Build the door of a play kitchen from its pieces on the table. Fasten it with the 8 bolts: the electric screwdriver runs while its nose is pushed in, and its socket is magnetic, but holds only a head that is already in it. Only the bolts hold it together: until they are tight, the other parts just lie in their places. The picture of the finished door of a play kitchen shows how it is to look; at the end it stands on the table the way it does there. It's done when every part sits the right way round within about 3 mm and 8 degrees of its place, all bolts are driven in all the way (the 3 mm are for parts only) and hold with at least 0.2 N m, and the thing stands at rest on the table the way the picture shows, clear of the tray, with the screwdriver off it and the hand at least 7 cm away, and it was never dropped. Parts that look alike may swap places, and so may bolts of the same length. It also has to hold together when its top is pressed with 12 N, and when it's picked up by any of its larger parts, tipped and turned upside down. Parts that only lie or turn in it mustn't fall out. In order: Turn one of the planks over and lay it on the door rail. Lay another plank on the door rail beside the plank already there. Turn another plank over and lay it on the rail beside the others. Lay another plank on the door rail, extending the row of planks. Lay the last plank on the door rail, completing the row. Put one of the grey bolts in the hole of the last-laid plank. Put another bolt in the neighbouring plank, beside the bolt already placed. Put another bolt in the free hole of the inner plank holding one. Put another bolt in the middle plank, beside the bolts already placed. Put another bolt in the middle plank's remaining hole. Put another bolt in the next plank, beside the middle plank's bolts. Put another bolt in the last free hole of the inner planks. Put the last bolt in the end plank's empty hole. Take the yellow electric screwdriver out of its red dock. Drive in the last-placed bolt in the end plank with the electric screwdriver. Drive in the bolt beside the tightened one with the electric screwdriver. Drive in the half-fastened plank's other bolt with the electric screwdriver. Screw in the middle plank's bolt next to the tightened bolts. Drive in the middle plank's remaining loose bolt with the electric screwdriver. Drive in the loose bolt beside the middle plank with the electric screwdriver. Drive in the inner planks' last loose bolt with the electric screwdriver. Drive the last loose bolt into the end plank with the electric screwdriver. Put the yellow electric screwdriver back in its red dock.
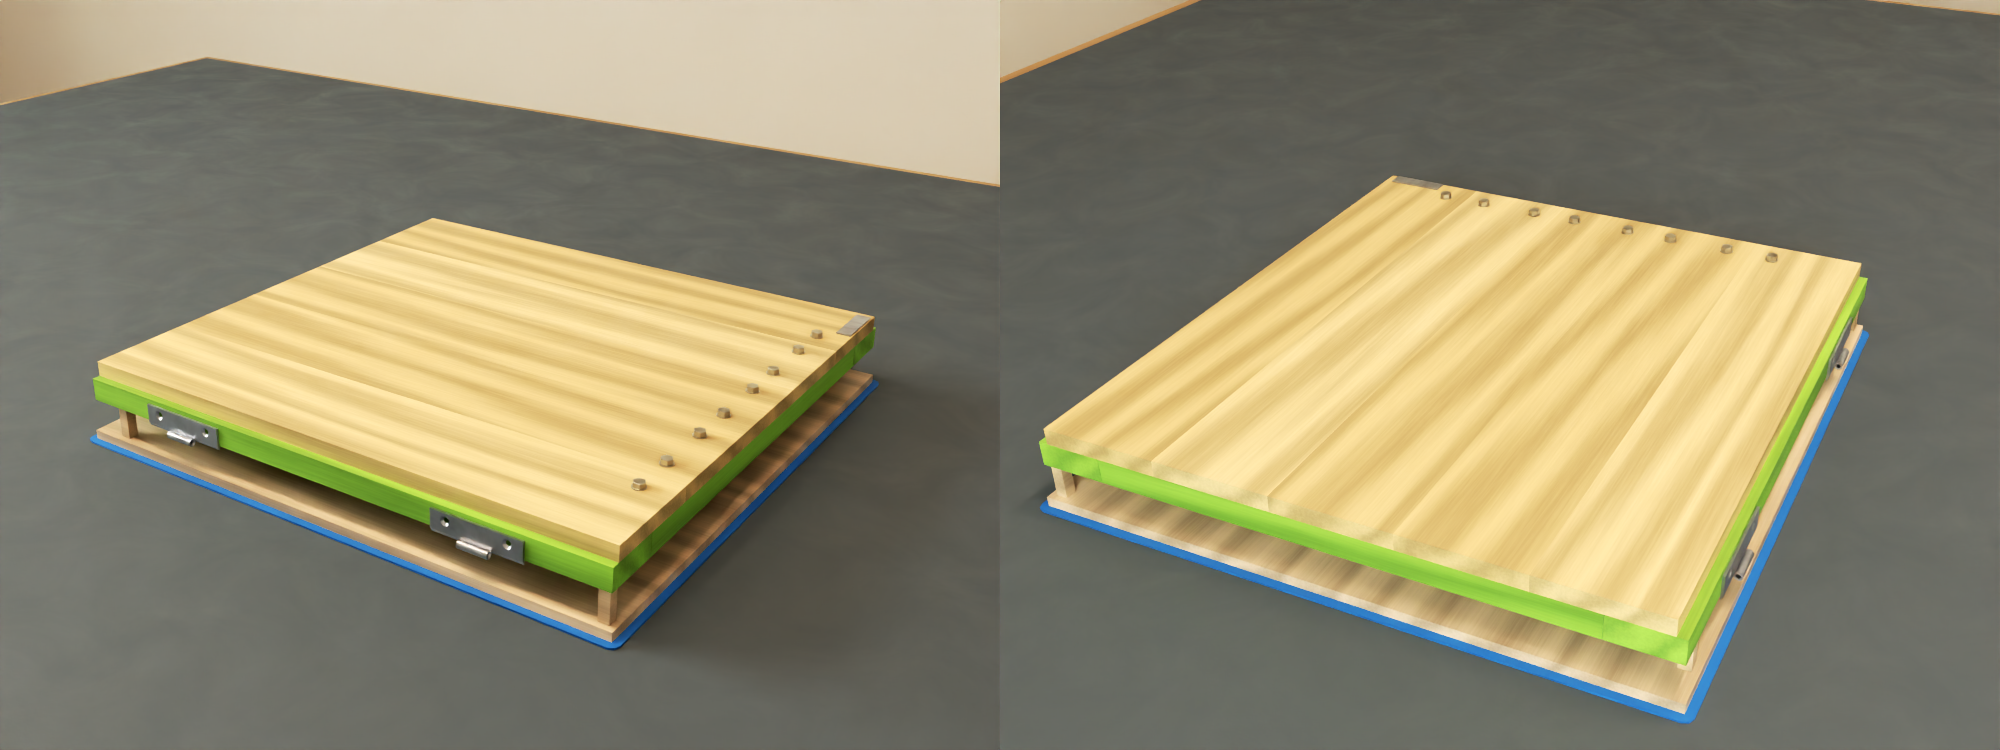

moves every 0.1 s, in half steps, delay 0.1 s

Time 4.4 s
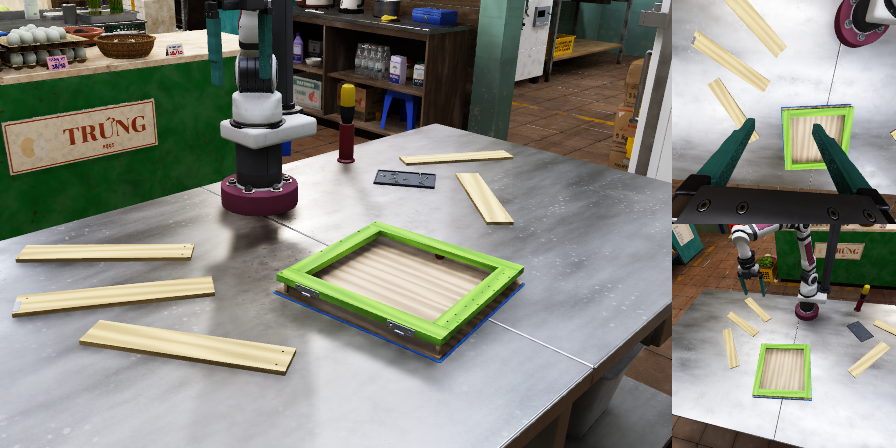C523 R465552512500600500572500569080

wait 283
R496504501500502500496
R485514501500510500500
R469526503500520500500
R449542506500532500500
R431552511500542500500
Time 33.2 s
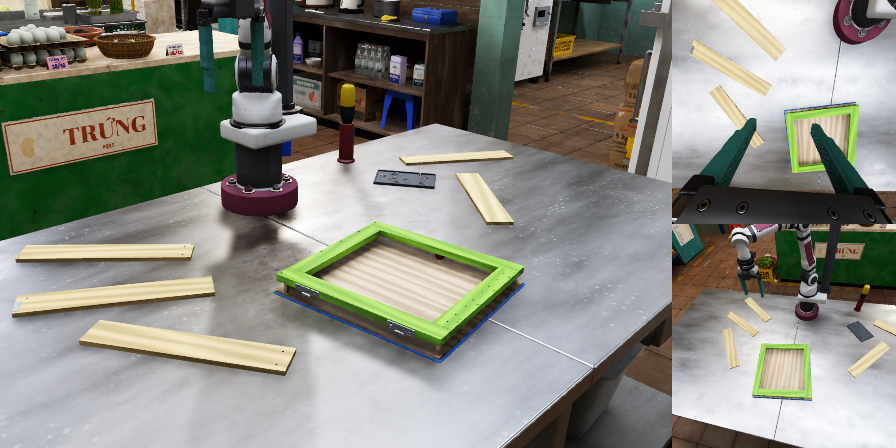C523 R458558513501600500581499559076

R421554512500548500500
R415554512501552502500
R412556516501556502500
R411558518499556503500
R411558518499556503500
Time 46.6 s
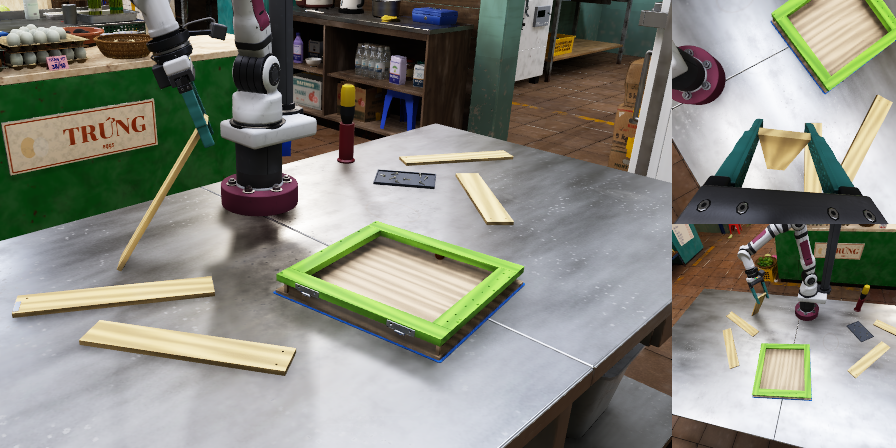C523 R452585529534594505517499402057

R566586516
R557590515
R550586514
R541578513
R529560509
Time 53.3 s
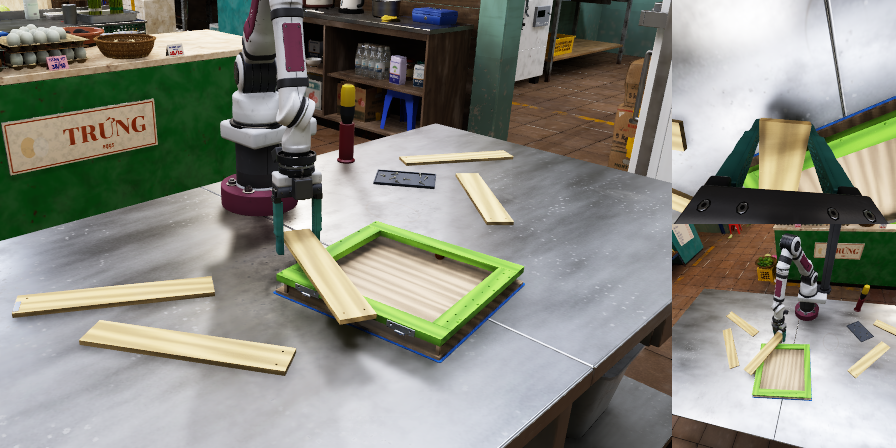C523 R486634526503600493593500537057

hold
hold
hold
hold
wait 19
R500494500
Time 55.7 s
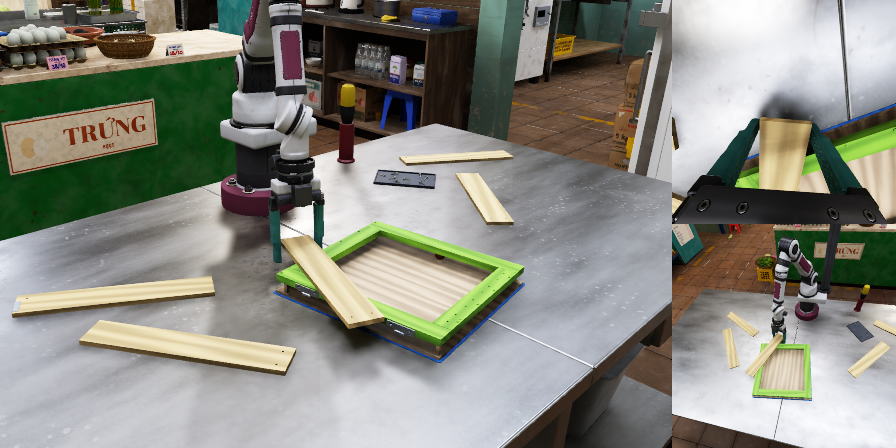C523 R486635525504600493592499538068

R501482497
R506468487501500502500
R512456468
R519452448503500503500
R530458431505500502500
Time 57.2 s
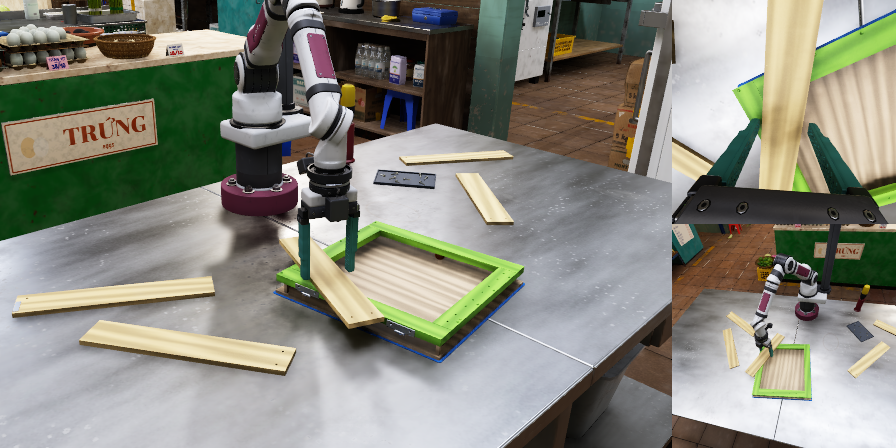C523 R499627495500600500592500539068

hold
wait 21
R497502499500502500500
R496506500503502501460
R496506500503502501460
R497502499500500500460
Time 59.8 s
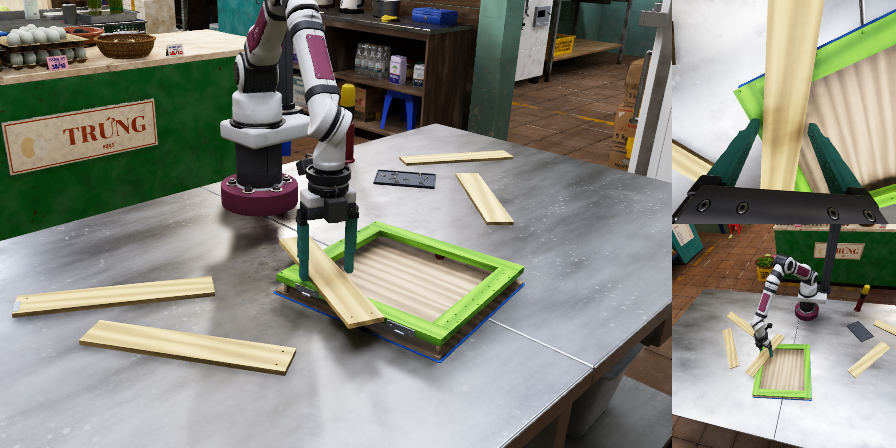C523 R499628495500600501592500538058

R500500500500500500460
R500500500500500500490
R500500500500500500490
R500500500500500500490
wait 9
R502494499500498500500
R508482499500494500500
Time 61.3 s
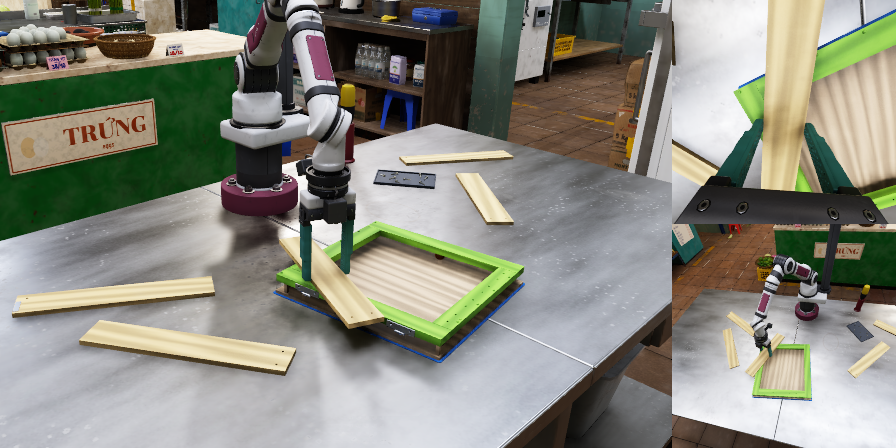C523 R499628495500600501592500538057

R521476499500486500500
R535476496500478500500
R547482493500472500500
R553488493499468498500
R557494492499464498500
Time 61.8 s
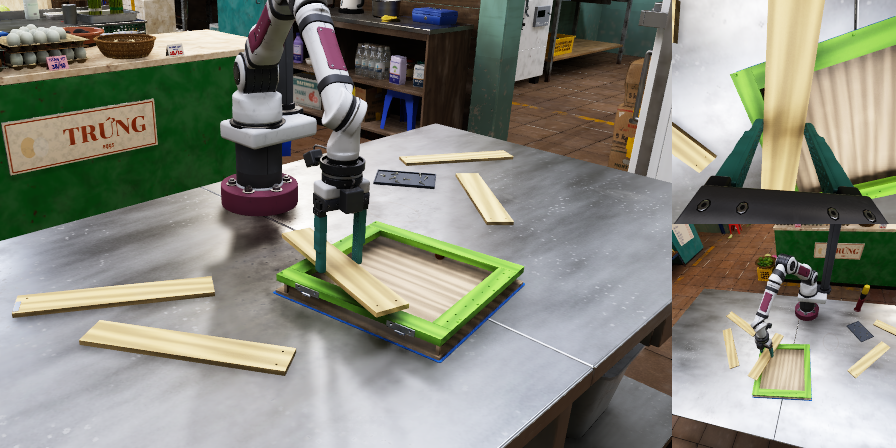C523 R507623494499600501584500554057

R559500491499464498500
R555504492499468498500
R550510496499470498500
R537516497499478498500
R524522495499486498500
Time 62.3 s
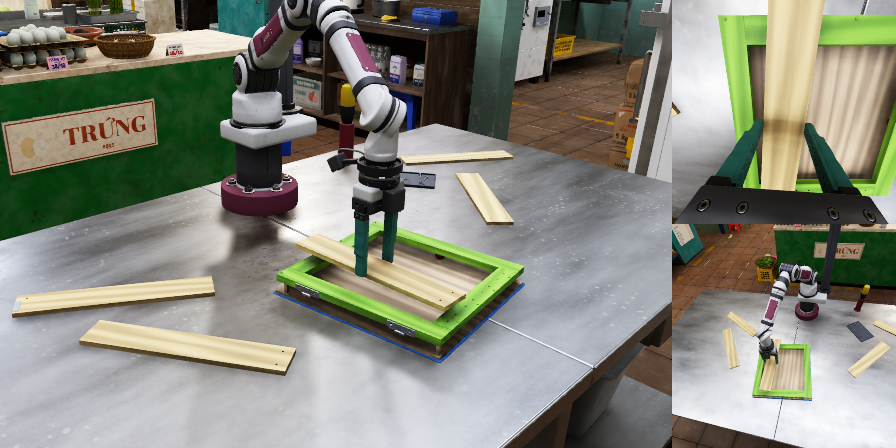C523 R521624493499600501565500576057

R512518498
R504508499
hold
hold
hold
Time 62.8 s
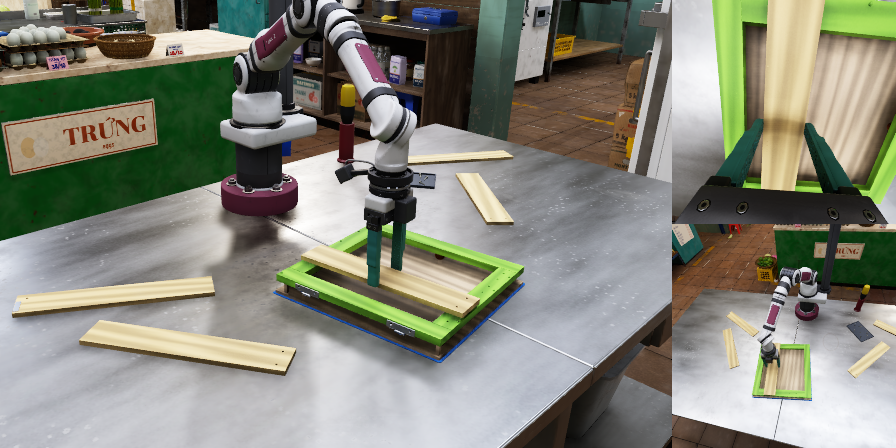C523 R523627492500600500562500579057

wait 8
R500502500
R498504501
R498506501
R500504500501500502500
R500502500
hold
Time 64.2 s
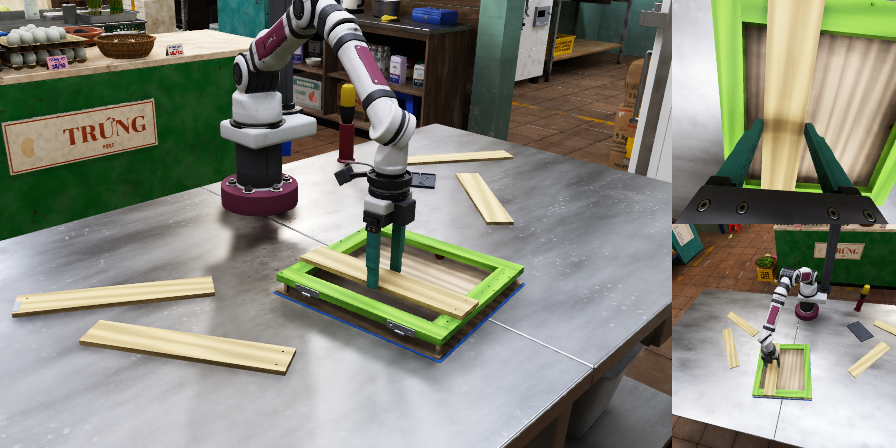C523 R523628492499600501561500579057

hold
R500500500
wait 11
R500500500500500500514
R500500500500500500510
hold
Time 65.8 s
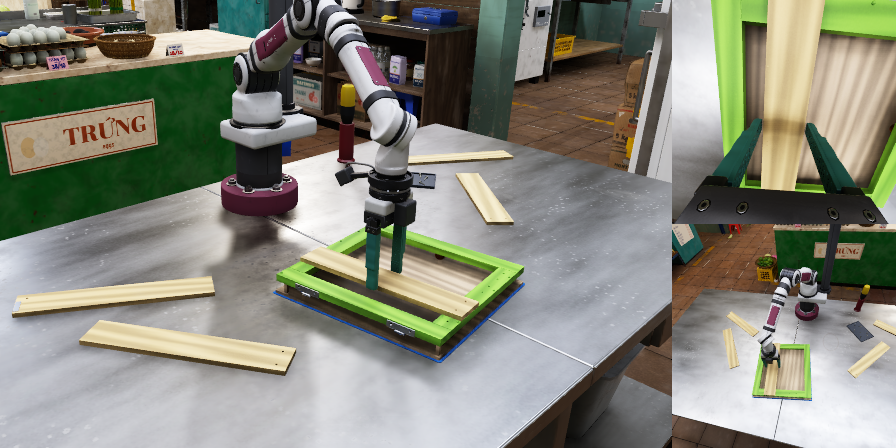C523 R523628492499600501561500579071

hold
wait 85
R501490504
R503476509
R515466529500506500500
R528462553500512500509
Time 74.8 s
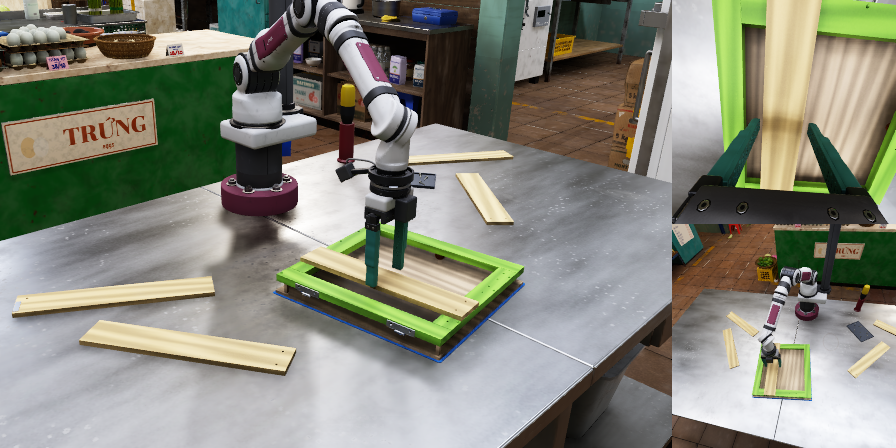C523 R523625494499600500562500579067

R540468573500516500500
R547478585502518499500
R550488595502518499500
R553492598502518499500
R553494596502520499500
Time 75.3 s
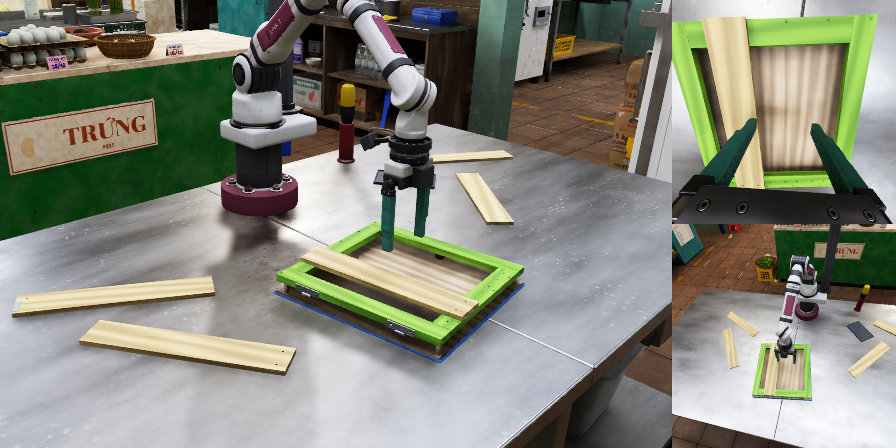C523 R534618514500600500573500569076

R550496595502520499500
R550500595502520499500
R554502595502520499500
R554502595504520499500
R554504593504518499500
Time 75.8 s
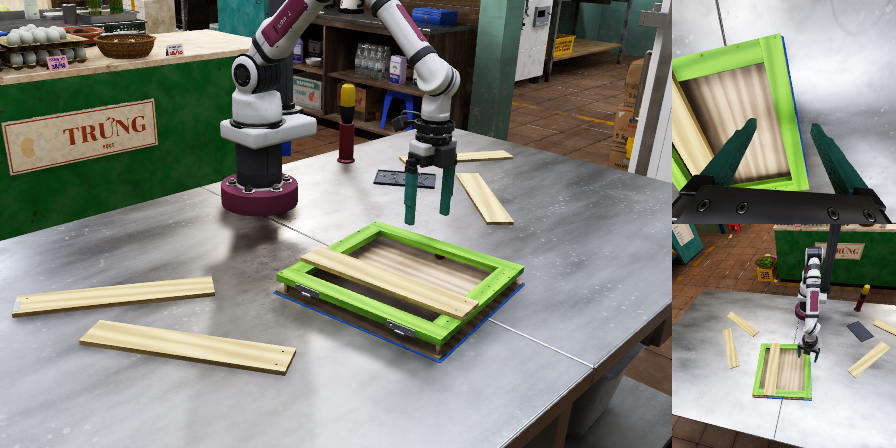C523 R548618538500600499584501555076

R552506594502518499500
R550506595502520499500
R550508595502520499500
R550510595504520499500
R552512594504520499500
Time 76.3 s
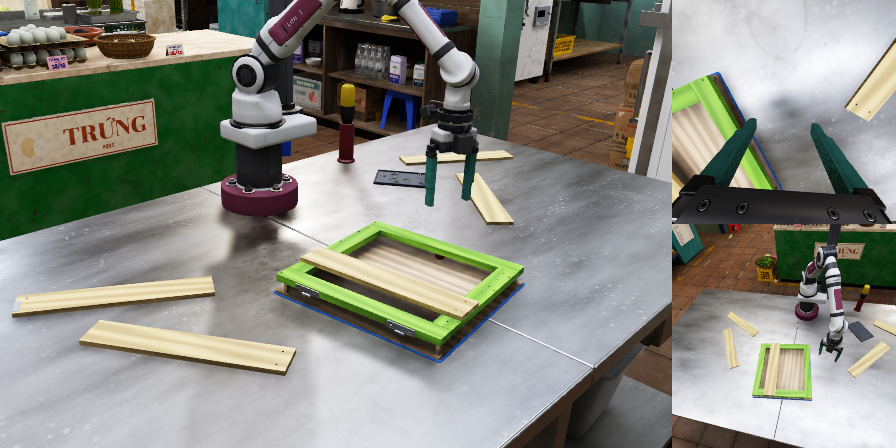C523 R561619562500600500592500540076

R554514595502520499500
R554514595502518499500
R552514594501518497500
R549516593501520497500
R547518593501520497500
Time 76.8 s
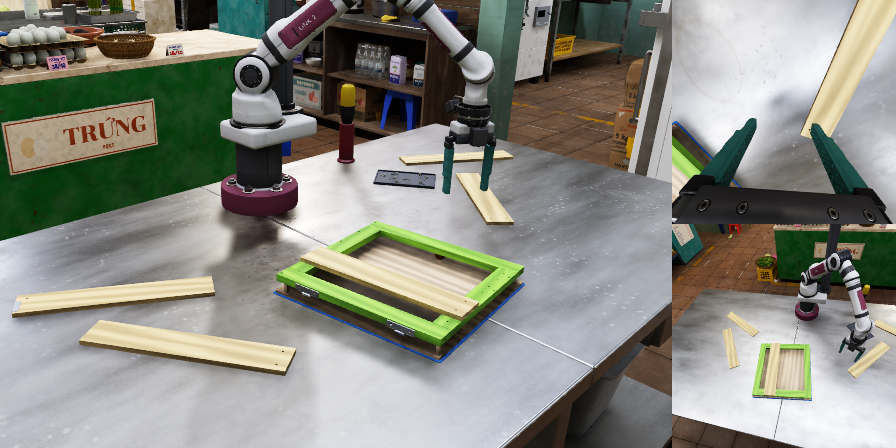C523 R574623586500600500597500524076

R547524593502518499500
R549530591504518499500
R545538581503516497500
R538546569501514497500
R526546548501510497500
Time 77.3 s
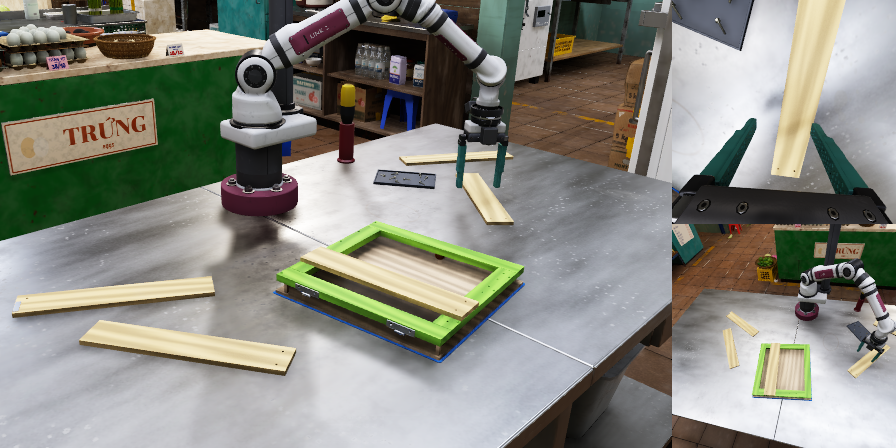C523 R586630609500600500600500508076

R514538527
R506524511
hold
hold
hold
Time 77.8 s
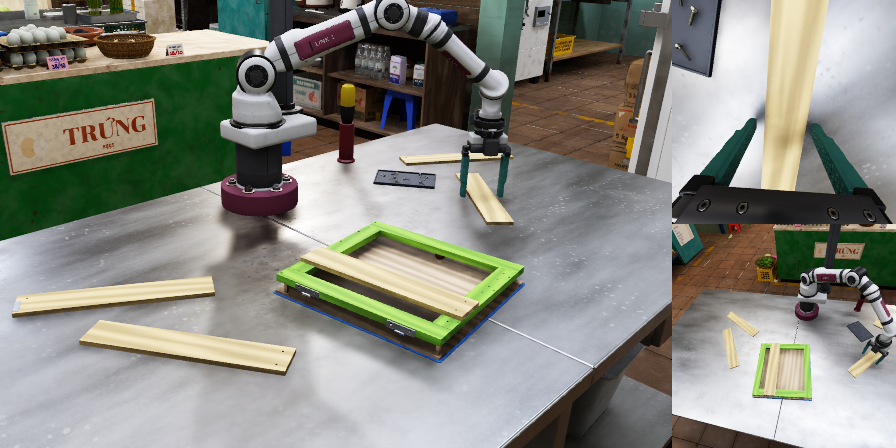C523 R588637614501600501600499505076

hold
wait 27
R501500502500502500500
R503498501
R503498501500502500460
R502498499500502500460
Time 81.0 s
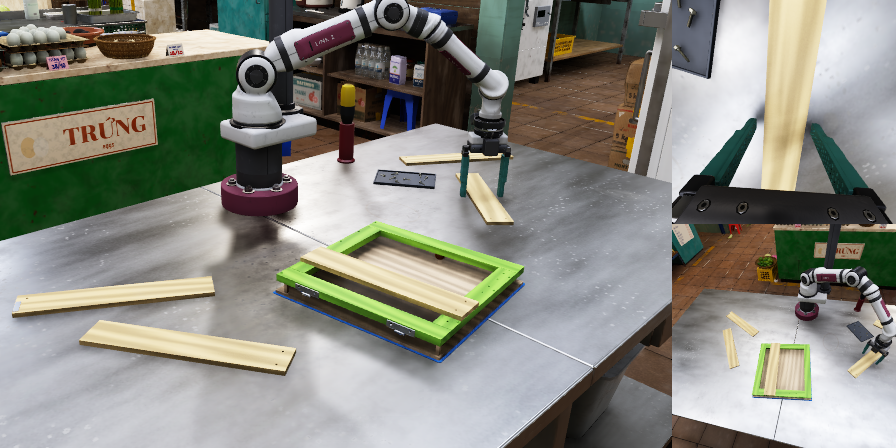C523 R589637614501600501600499504076

R500500500500500500460
R500500500500500500460
R500500500500500500490
R500500500500500500490
R500500500500500500490
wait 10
R499494498500498500500
R495480493
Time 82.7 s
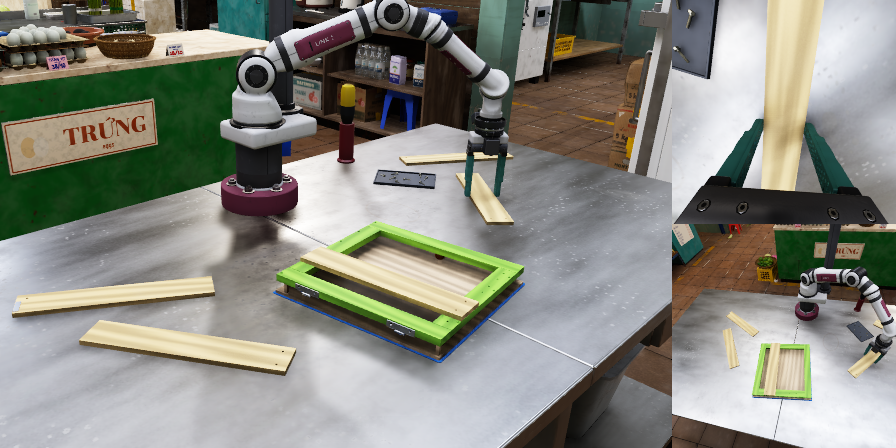C523 R589636614501600501600499504057

R487466477500494500500
R476456451501490502500
R464456430499484503500
R453462415499482503500
R451470407498480505500
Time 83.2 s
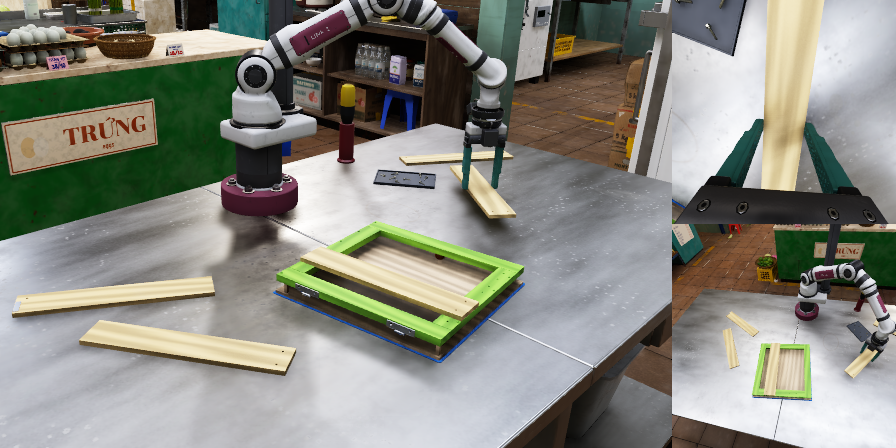C523 R583627603501600501599499513057

R449478402498478505500
R449482402497478503500
R450484401499478503500
R450486401498478505500
R451488403497478503500
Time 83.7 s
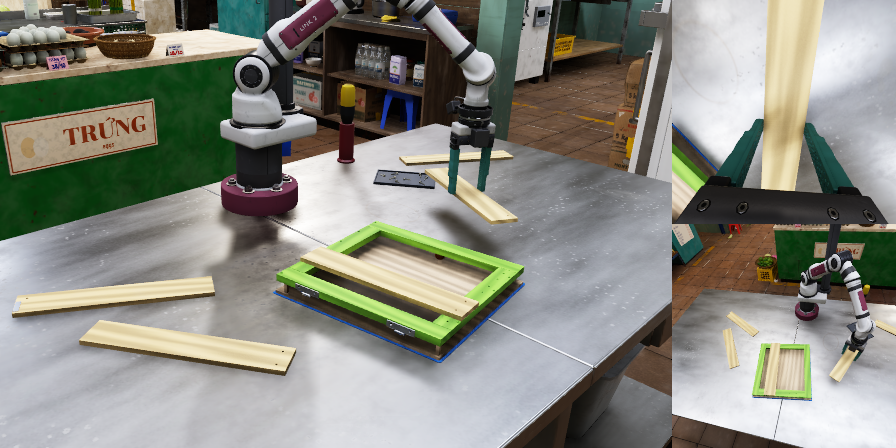C523 R570622578499600501595500532057

R449488404497478503500
R447490402497478503500
R444492401497478503500
R447494402497476503500
R447496402497476503500
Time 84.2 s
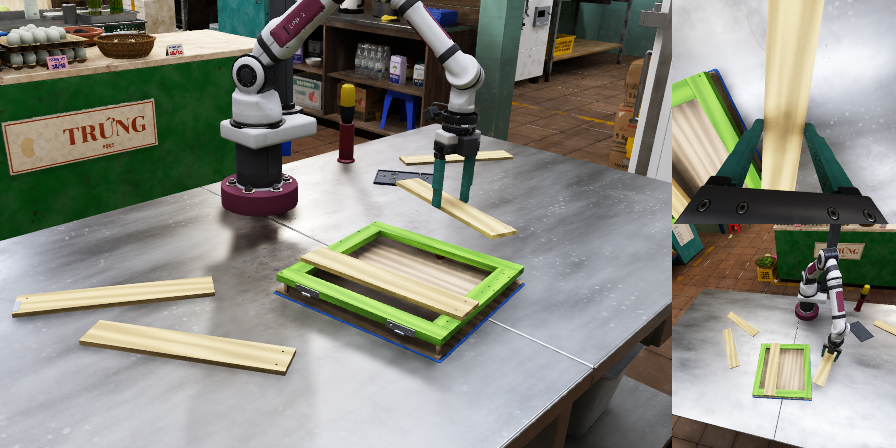C523 R557620553498600500586502550057

R446496401497478503500
R447498398497478503500
R449502397497478503500
R452504398496478501500
R450506399496478501500
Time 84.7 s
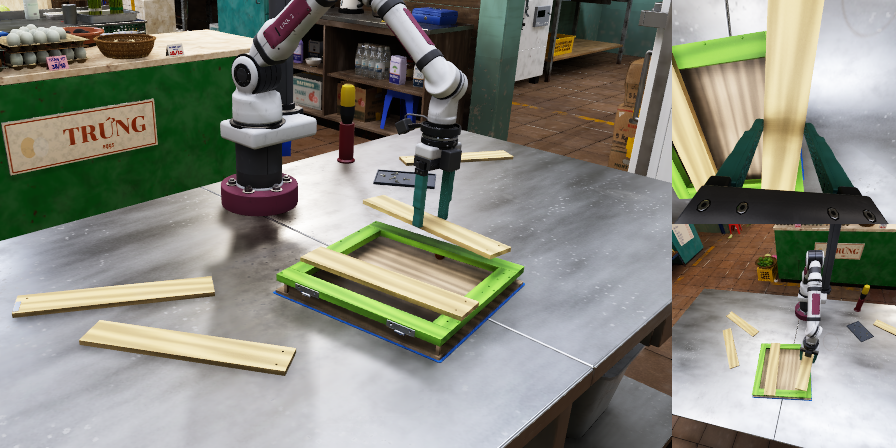C523 R544619527496600498574504567057

R451510403496478501500
R457516412496480501500
R464522432496484501500
R476526458
R488524479496496501500
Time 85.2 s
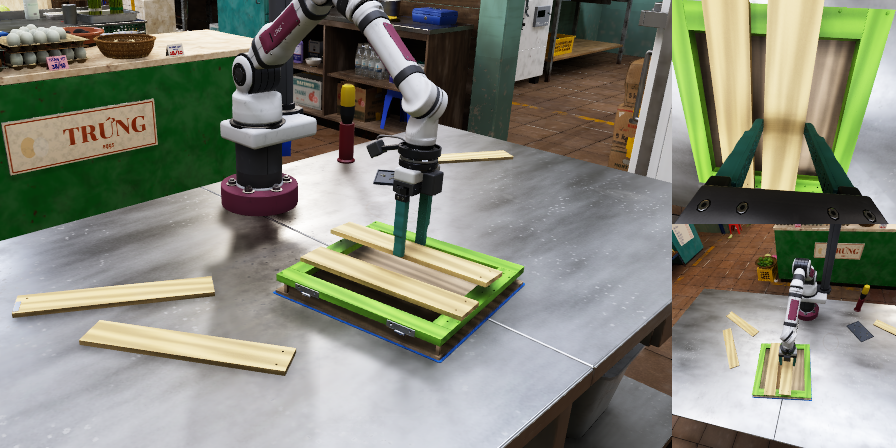C523 R533623506496600496562505578057

R497512491498498501500
hold
hold
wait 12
R498500501
R496502500
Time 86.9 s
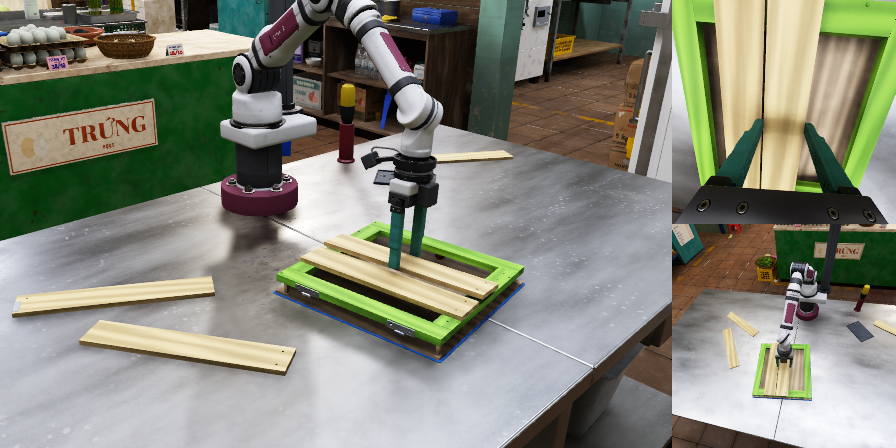C523 R532626505496600495561506579057

R492506496
R494506496501500502500
R497506497
hold
hold
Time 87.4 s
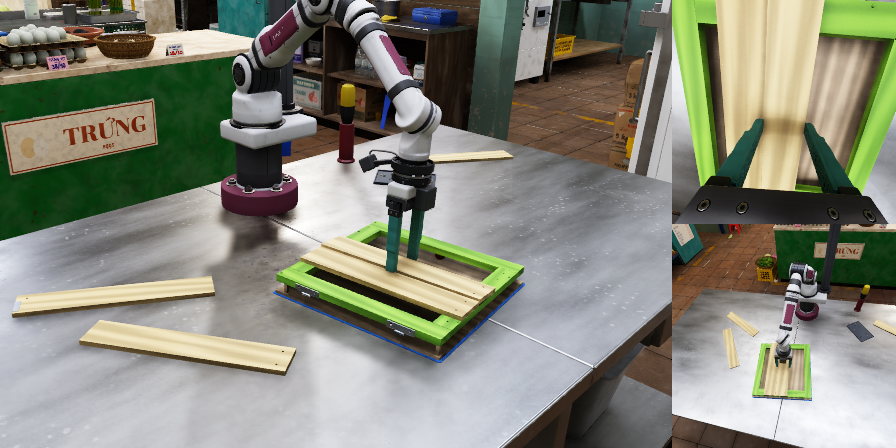C523 R531627504495600495561506579057

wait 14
R500500500500500500515
R500500500500500500510
hold
hold
hold
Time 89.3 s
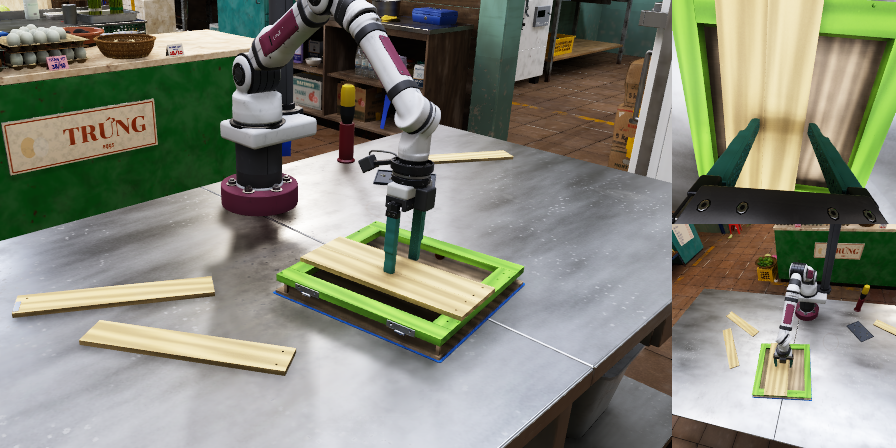C523 R531627504495600495561507579067

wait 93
R499496503
R500482506
R503470520500498500500
R505462547500492500500
R508464574502488499509
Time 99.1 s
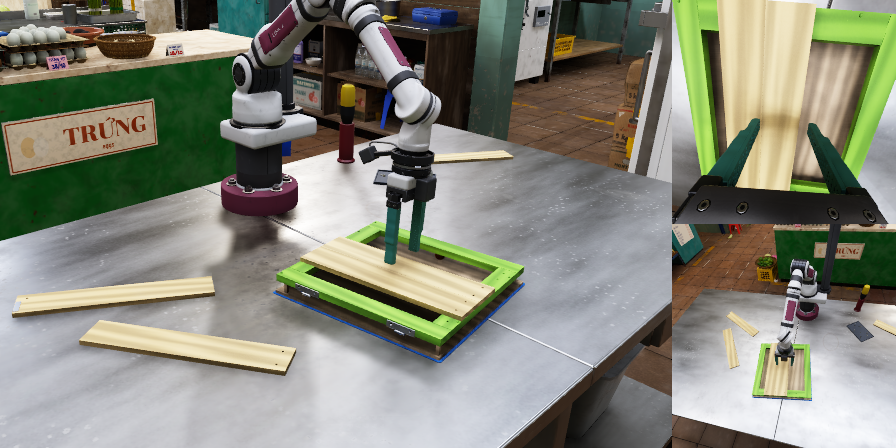C523 R531622509496600495560507580067

R509472593502486499500
R509482603502484499500
R510488607503484501500
R513492610504484500500
R513494610504484500500
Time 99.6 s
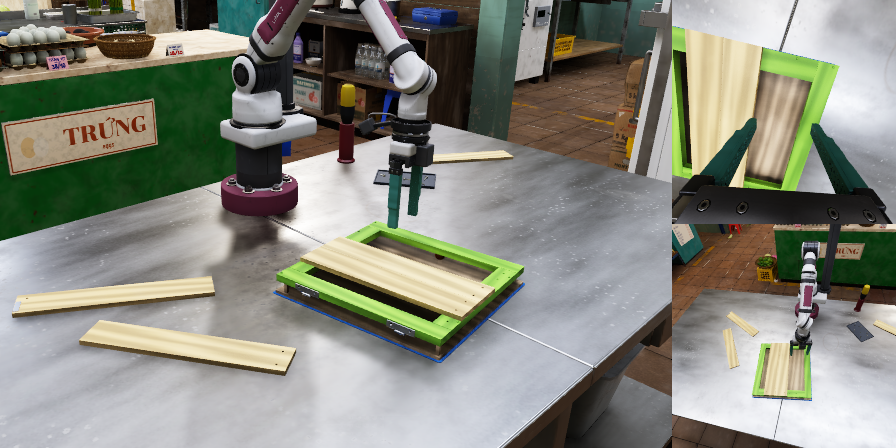C523 R534617535497600494548506587076

R511496611504484500500
R511498611504484499500
R512500613504484499500
R513502610504482500500
R514502608504482500500
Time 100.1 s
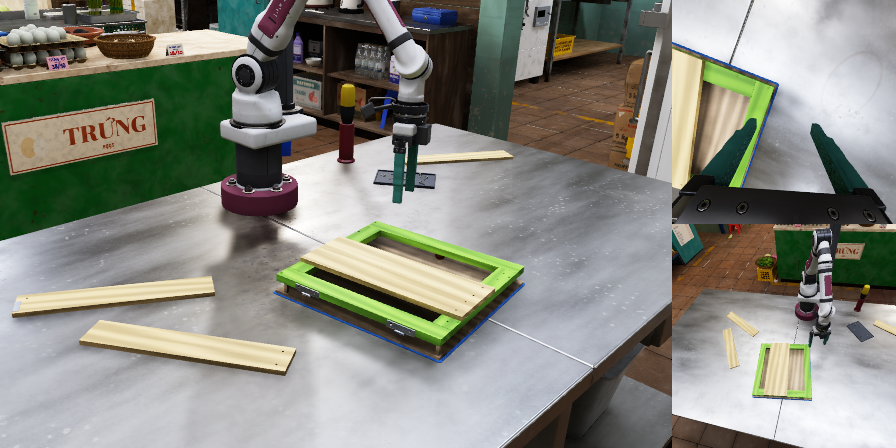C523 R537616563498600495535506594076

R514500608504484500500
R514500608504484499500
R514504608504484499500
R516508607506484500500
R515510610506484500500
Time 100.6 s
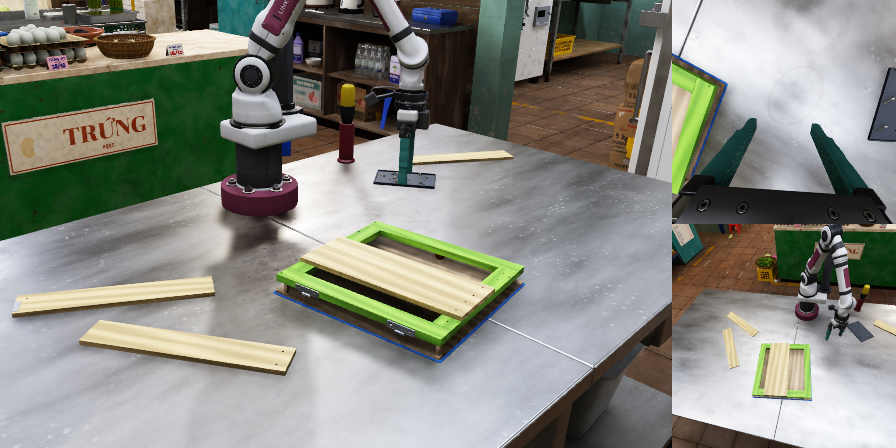C523 R541617591499600495521505598076

R511510611504482500500
R511508611504482499500
R514508612506484498500
R514508612506484500500
R513508610504484500500
